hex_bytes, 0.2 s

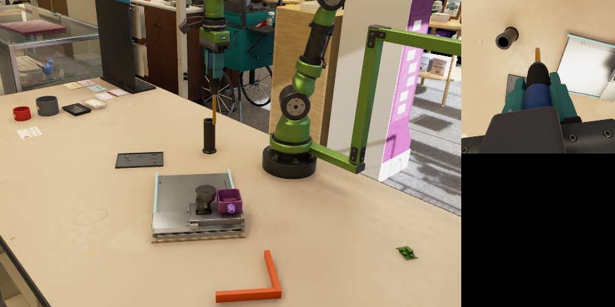R -41 360 1287, 0 100 1, 51 0 -86, 32. Camera 658, 1 44 90, 100 -2 0

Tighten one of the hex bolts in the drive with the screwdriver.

735A1D80881080353FFFF
